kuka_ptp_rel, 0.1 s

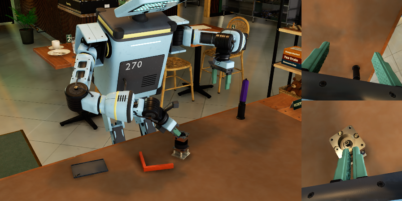R joints 82 36 -78 92 99 -56 -49, 492 -52 133, -4 66 -75, 100 5 -1, 6. L joints 103 51 -73 114 91 -103 -27, 437 237 288, 0 0 -100, -100 0 0, 80. Torso joints 465. Camera 1559 -826 870, -78 47 -40, 52 86 -1

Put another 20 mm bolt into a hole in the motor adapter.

R: PTP_REL {A1 -0.10, A2 -0.04, A3 -0.03, A4 -0.17, A5 0.09, A6 -0.03, A7 0.12}
R: GRIP(5.2)
